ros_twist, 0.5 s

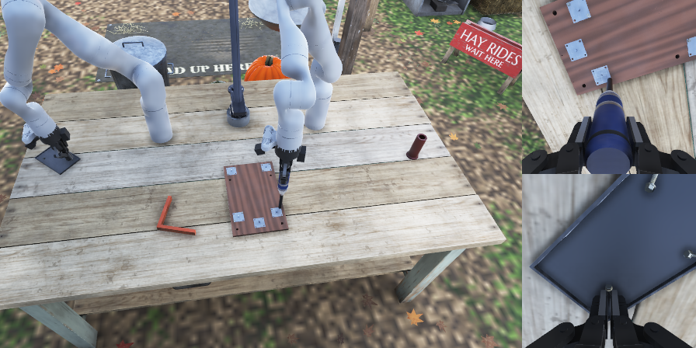R 155 -679 789, -2 13 -99, -99 -14 0, 2. L 487 95 967, 1 0 -100, -96 29 -1, 34. Camera 1171 -114 1844, -61 12 -78, 15 99 3

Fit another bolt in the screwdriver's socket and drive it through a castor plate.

right_twist: {linear: {x: 0.010, y: 0.010, z: 0.048}, angular: {x: 0.01, y: -0.01, z: 0.06}}
right_gripper: {position: 0.000}
left_twist: {linear: {x: 0.000, y: 0.000, z: 0.000}, angular: {x: 0.00, y: 0.00, z: 0.00}}
left_gripper: {position: 0.000}
